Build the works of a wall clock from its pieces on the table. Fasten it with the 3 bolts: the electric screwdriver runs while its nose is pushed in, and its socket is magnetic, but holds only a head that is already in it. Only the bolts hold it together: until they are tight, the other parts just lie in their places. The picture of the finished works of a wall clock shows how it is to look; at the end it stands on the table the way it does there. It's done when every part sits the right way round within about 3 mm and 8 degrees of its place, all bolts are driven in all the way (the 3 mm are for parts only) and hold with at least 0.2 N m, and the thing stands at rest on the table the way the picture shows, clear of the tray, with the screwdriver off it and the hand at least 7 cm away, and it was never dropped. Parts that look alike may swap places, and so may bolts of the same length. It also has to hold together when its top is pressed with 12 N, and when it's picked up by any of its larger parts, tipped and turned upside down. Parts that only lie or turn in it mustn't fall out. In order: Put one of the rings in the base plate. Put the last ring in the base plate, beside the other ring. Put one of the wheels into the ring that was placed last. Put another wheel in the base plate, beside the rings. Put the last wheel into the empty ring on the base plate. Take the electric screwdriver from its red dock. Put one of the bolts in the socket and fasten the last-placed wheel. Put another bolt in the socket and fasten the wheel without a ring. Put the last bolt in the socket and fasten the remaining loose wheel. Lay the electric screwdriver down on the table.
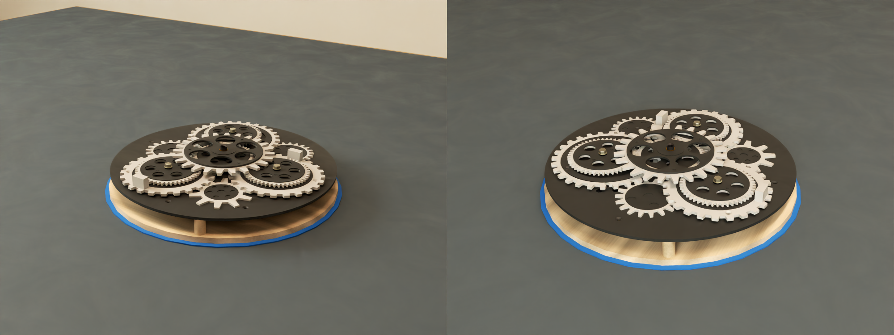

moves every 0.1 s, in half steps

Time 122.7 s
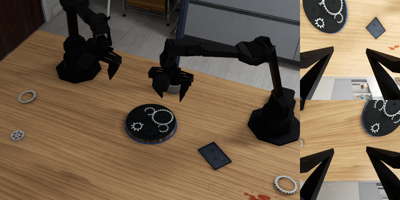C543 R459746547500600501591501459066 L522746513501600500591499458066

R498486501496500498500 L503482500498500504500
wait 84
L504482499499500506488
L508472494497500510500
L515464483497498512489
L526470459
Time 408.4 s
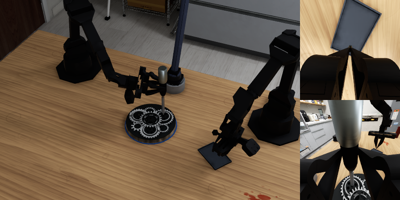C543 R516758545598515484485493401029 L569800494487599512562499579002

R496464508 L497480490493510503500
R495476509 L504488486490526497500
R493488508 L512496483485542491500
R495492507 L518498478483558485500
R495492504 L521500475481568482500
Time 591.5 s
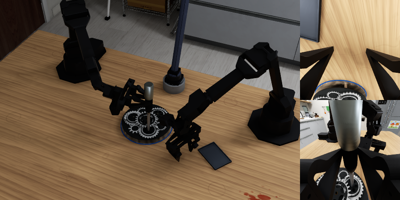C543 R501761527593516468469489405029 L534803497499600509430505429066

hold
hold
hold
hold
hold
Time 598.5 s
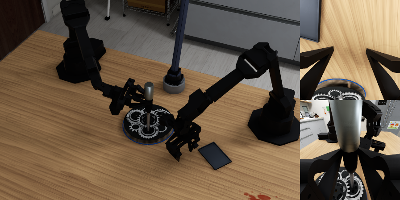C543 R501761527593515468469488406029 L534803497499600509430506429066

hold
hold
hold
hold
hold
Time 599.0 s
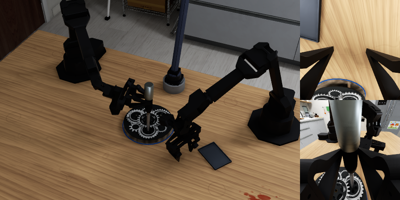C543 R501761527593515468469488406029 L534803497499600509430506429066

R500444500
hold
hold
hold
hold
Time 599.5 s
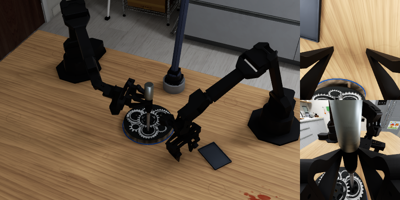C543 R501761527593515468469489406029 L534803497499600509430506429066

hold
hold
hold
hold
hold
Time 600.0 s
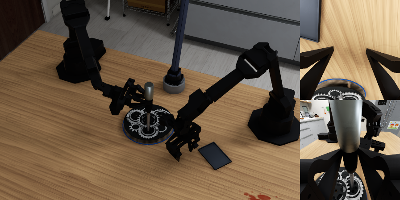C543 R501761527593515468469488406029 L534803497499600509430506429066

hold
hold
hold
hold
hold
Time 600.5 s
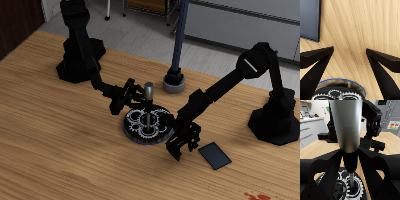C543 R501761527593515468469488406029 L534803497499600509430506429066

hold
hold
hold
hold
hold
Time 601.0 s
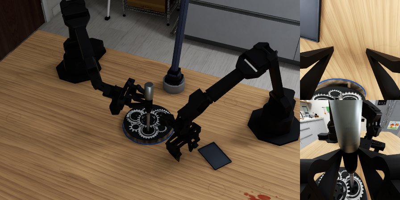C543 R501760527593515468469488406029 L534803497499600509430506429066

hold
hold
hold
hold
hold
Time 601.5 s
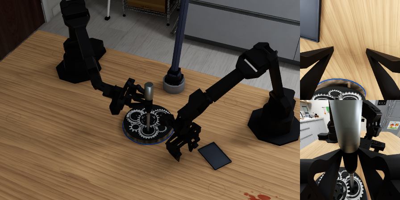C543 R501760527593515468469488406029 L534803497499600509430506429066

hold
hold
hold
hold
hold
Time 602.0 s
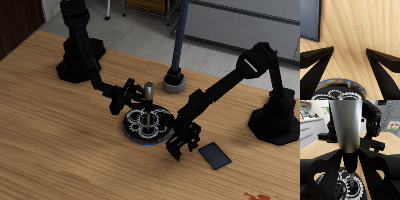C543 R501760527593515467469488406029 L534803497499600509430506429066

hold
hold
hold
hold
hold
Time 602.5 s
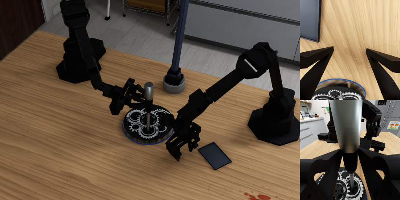C543 R501760527593515468469488406029 L534803497499600509430506429066

hold
hold
hold
hold
hold
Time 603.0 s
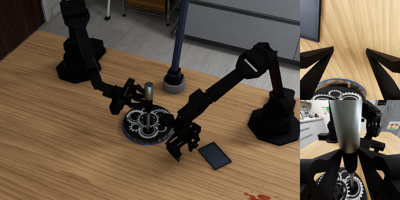C543 R501760527593515467469488406029 L534803497499600509430506429066

hold
hold
hold
hold
hold
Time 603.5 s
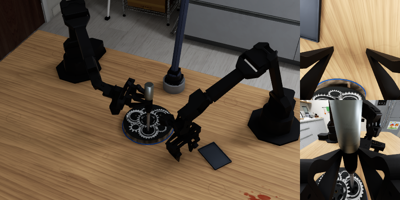C543 R501760527593515468469488406029 L534803497499600509430506429066

hold
hold
hold
hold
hold
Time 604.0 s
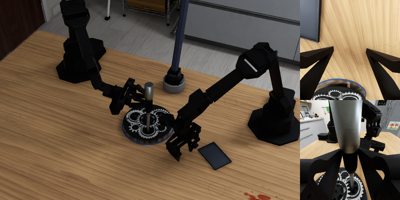C543 R501760527593515467469488406029 L534803497499600509430506429066

hold
R499450498
R499462496495500494500
R498472488498500494500
R495474478505500491500
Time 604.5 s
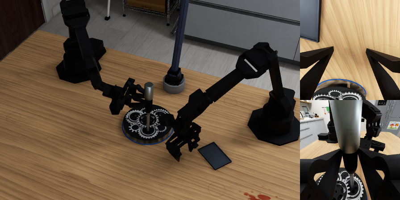C543 R501760526593515468469488406029 L534803497499600509430506429066

R493476465514498489500
R488476456523498484500
R484478451530498483500
R483482450535498483500
R484488448536498484500
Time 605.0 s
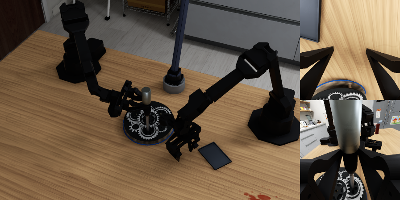C543 R499758519595513471470503405029 L534803497499600509430506429066

R486492450539498484500
R487494454537498486500
R490488465531498488500
R494476474522498490500
R498452484514498492500
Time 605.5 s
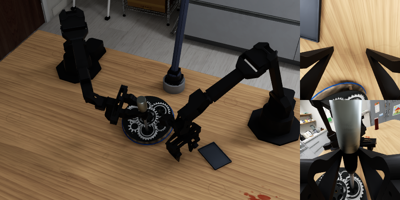C543 R496758512596511474472521406029 L534803497499600509430506429066

R498430491504498492500
R499424496
R498424497
hold
R497434500
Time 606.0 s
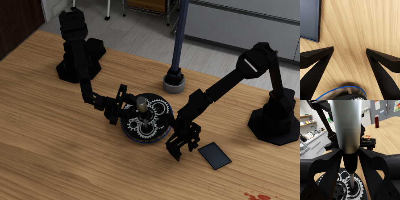C543 R496756510596512475473526407029 L534803497499600509430506429066

hold
hold
hold
hold
hold
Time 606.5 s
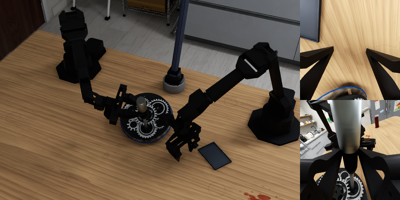C543 R496755510596513475473526407029 L534803497499600509430506429066

hold
hold
hold
hold
hold
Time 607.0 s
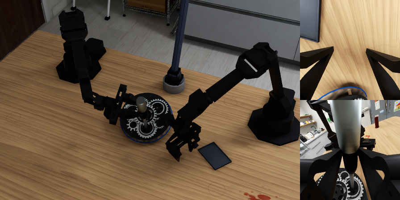C543 R496755510596512475473526407029 L534803497499600509430506429066

hold
hold
hold
hold
hold
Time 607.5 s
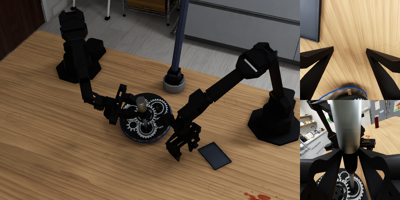C543 R496755510596512475473526407029 L534803497499600509430506429066

hold
hold
hold
hold
hold
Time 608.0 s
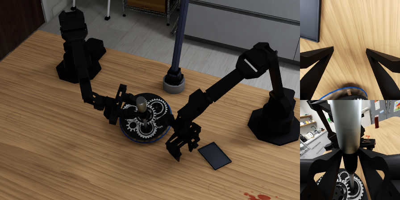C543 R496755510596512475473526407029 L534803497499600509430506429066

hold
hold
hold
hold
hold
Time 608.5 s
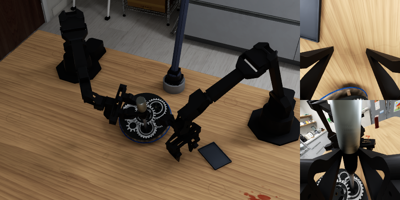C543 R496755510596512475473526407029 L534803497499600509430506429066

hold
hold
hold
hold
hold
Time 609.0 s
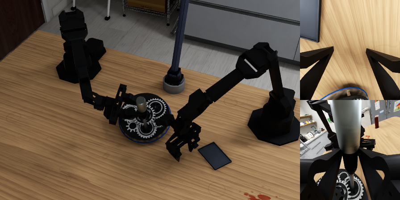C543 R496755510596512475473526407029 L534803497499600509430506429066

hold
hold
hold
hold
hold
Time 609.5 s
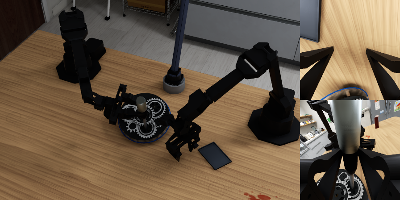C543 R496755510596512475473526407029 L534803497499600509430506429066

hold
hold
hold
hold
hold
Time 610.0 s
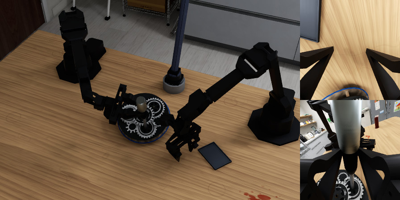C543 R496755510596512475473526407029 L534803497499600509430506429066

hold
hold
R501440504493502491500
R502436512489502493500
R505438522485502494500
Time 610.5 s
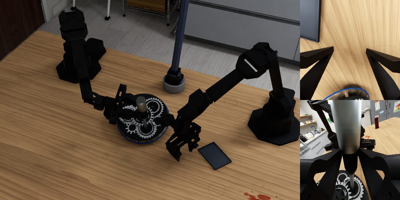C543 R496755510596512475473525407029 L534803497499600509430506429066

R509440537478502497500
R512436547469504499500
R514436556466504502500
R512440557464504503500
R509442557466504502500
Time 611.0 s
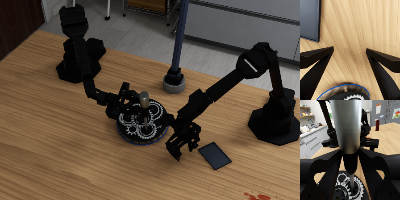C543 R498757516595514473472512405029 L534803497499600509430506429066

R508446555467504501500
R507448551469504499500
R506450546472504500500
R504450537476504499500
R504448530479504496500
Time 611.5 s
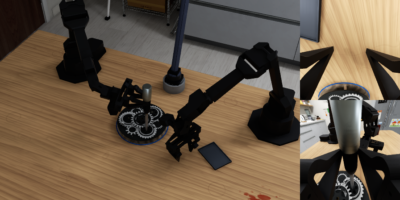C543 R499759525594515470471492405029 L534803497499600509430506429066

R503448526
R503452520487502493500
R504462515491502495500
R504470512
R505472509496500495500
